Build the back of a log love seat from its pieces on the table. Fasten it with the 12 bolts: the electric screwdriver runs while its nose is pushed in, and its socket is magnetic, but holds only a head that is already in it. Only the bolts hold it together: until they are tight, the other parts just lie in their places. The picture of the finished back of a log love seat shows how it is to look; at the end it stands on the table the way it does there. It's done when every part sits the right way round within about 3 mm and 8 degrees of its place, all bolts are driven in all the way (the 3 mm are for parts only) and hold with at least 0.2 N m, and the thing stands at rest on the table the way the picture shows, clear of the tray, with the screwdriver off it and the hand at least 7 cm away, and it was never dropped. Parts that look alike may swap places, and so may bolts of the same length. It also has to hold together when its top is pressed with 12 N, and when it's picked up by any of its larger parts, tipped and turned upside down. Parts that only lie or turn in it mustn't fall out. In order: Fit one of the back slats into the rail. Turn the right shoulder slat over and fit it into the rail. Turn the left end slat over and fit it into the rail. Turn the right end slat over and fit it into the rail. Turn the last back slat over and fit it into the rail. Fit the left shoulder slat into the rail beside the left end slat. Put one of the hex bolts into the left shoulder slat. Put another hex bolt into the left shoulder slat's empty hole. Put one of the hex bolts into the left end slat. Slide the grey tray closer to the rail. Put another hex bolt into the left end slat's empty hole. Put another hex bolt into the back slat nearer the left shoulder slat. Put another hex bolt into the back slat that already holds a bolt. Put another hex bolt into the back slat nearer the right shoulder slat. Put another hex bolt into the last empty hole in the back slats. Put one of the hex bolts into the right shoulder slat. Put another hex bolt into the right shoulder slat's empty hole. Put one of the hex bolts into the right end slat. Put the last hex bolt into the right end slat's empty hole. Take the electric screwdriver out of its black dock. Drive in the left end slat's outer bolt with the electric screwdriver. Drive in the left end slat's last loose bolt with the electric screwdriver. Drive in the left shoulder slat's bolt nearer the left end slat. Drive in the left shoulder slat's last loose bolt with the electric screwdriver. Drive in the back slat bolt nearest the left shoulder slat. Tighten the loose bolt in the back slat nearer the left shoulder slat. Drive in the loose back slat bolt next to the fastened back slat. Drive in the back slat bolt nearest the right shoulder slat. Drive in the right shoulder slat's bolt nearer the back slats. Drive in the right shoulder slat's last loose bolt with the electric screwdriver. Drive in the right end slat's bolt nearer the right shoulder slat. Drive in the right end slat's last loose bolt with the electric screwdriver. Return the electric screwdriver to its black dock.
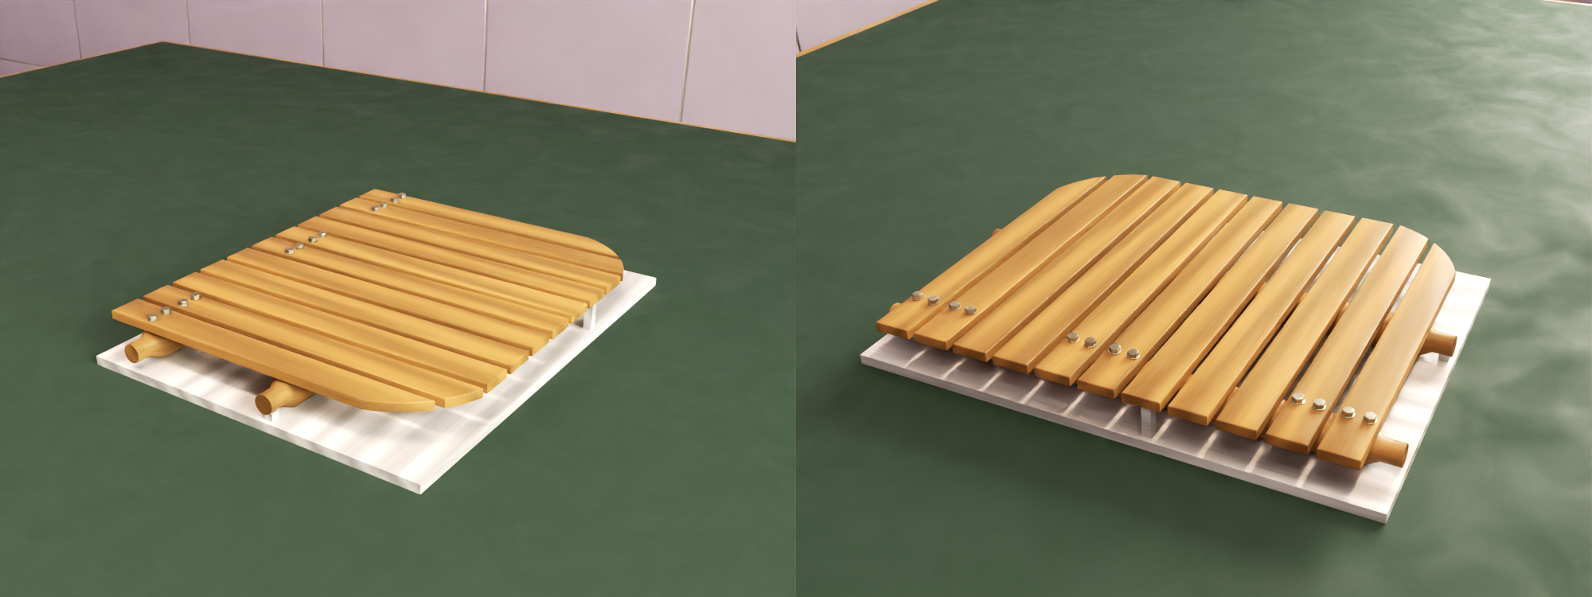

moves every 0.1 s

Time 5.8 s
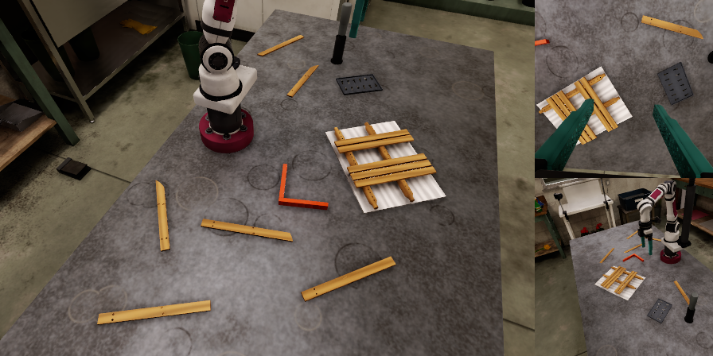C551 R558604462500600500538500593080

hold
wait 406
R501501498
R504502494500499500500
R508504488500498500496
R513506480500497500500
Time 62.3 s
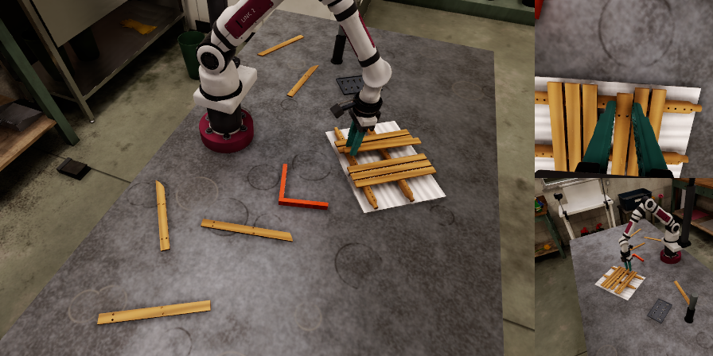C551 R560669413496600499480500598021

R498507500500499500500
R498508500
R499508500
R500507500
R501505500
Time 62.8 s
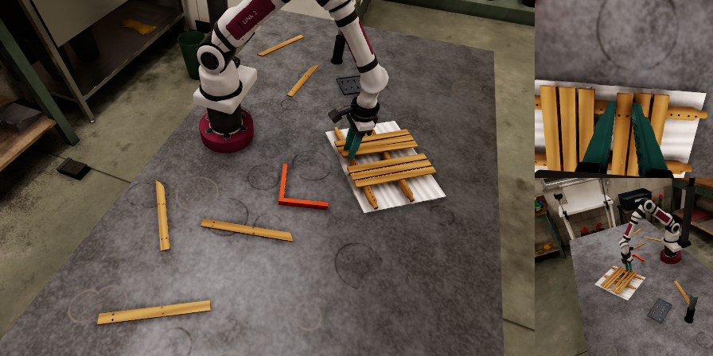C551 R559673413496600499479500598021

R501502500499500500500
R500501500
hold
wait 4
R500500500500500500506
hold
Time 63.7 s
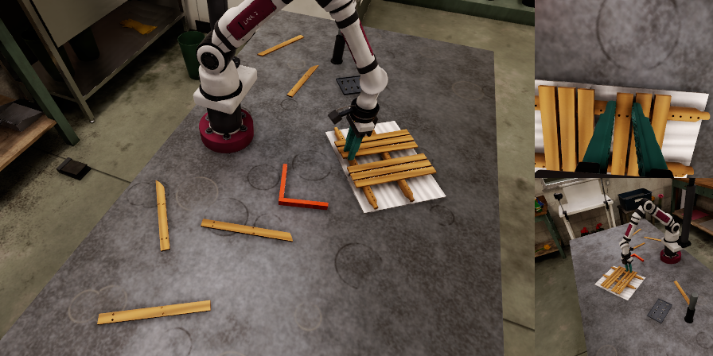C551 R559674413496600498479501598021

hold
hold
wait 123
R500499500
R500497500
R500494499
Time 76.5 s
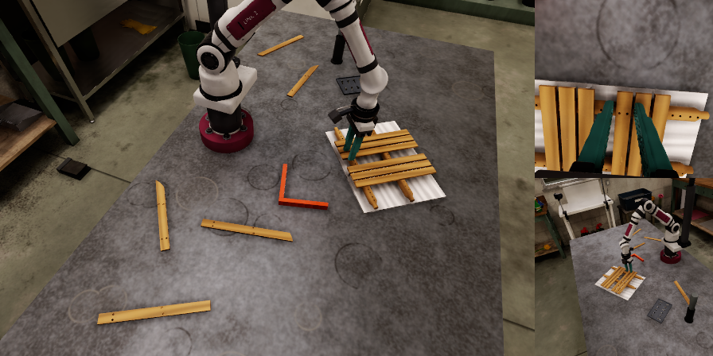C551 R559673413496600498479501598027

R499490498
R498487496
R494486490501501500500
R490487482501502500505
R485491473500503500500
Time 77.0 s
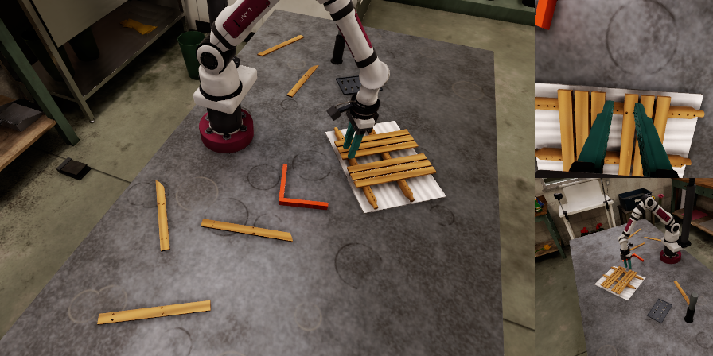C551 R557666409497600499480500598027

R480495466500503500504
R474498462500504500500
R471500460500504501506
R468500461500505501500
R466501462499505500507
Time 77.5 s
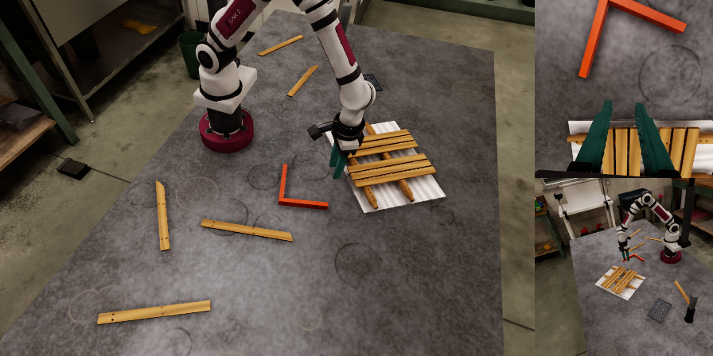C551 R543665389497600501488499599034

R465501464499504500500
R463501466499504501500
R460502469499505501500
R458502472499505500504
R457502475499505500500
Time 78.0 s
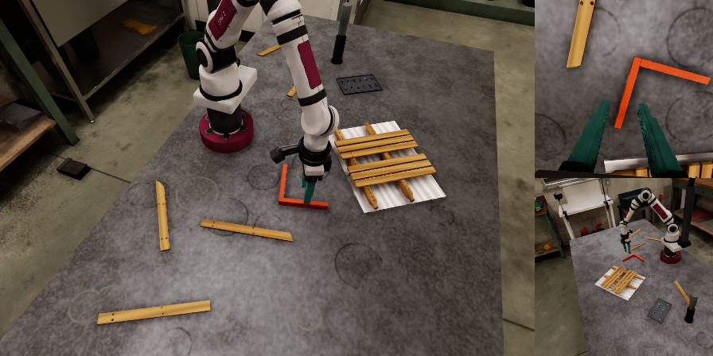C551 R524666373499600501495499600038

R456502478499505501500
R453501480500505501500
R451500482500505501500
R450500485499505501500
R450501488499505501505
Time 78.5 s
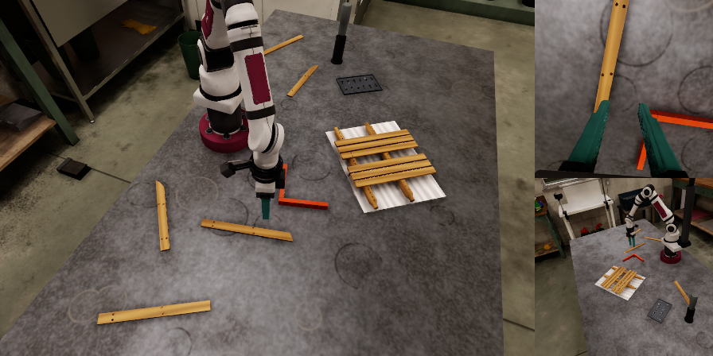C551 R497666361500600501505499600038

R450501492499505501500
R450501495499505501500
R451501498499505501497
R452501500500505502500
R458501502500504502500
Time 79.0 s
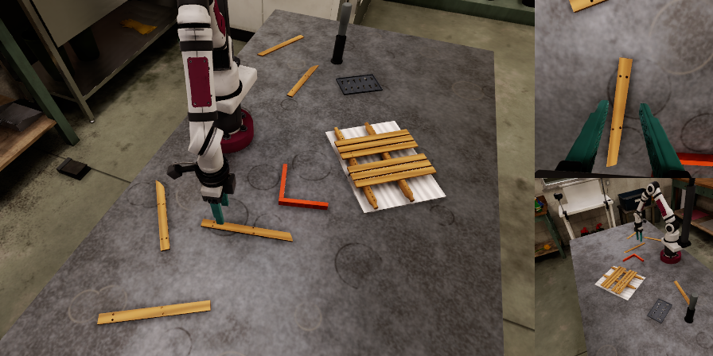C551 R473666359501600500514500599042

R466501503500503501500
R476500503500502501500
R485500503500502502500
R492500502
hold
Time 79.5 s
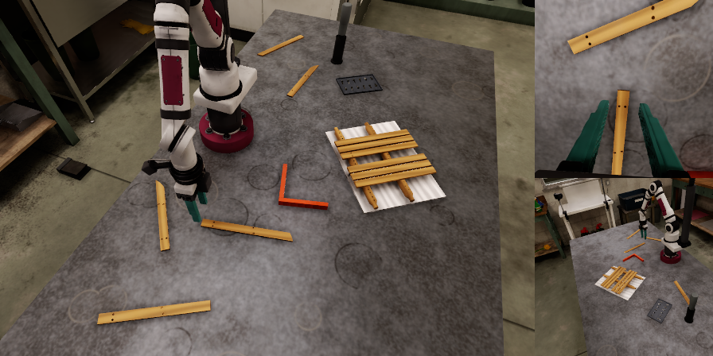C551 R459667360500600500519500598041

hold
hold
hold
hold
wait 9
R500502500
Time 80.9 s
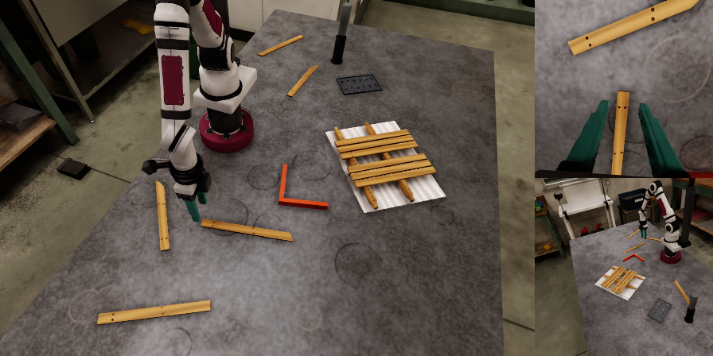C551 R459667360500600500519500598041

R500505500
R500510500500500500503
R500516500
R501520500500499500497
R501522499
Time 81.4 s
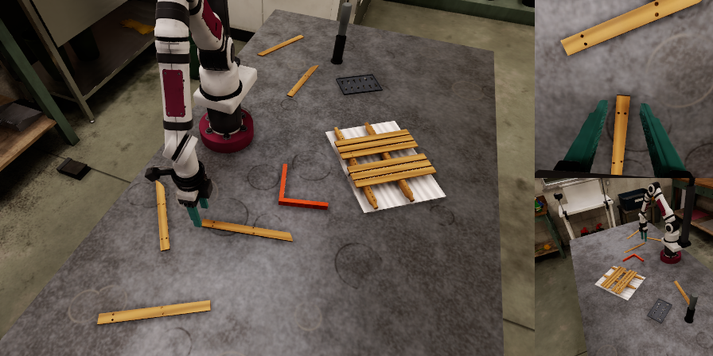C551 R459672360500600500519500598044

R500520499
R500515500499500500497
R500510500
R500507500500500500497
R500504500
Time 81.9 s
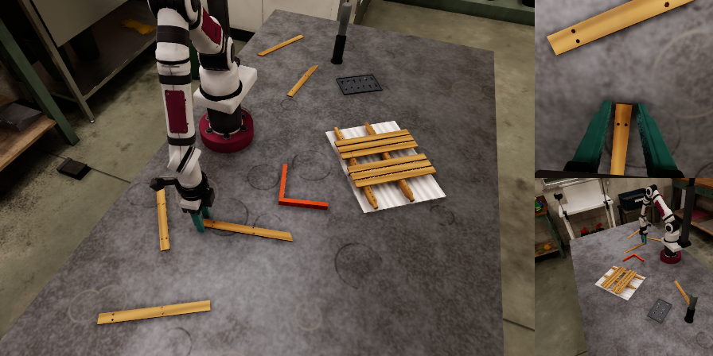C551 R459681360500600500518500598034

hold
hold
R500500500499500500497
R500500500499500500496
hold
